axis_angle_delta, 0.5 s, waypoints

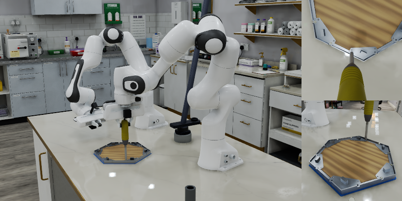R 429 -212 106, -20 94 -26, 98 21 0, 2. L 419 139 201, 0 -2 -100, -100 4 0, 34. Camera 1062 1658 707, -45 -86 -23, -89 46 -2

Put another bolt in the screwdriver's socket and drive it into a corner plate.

right position: 0.0 0.0 0.0; gripper: 0.0
left position: 0.0 0.0 0.0; rotation: -0.04 -0.72 0.69 0.8; gripper: 2.7
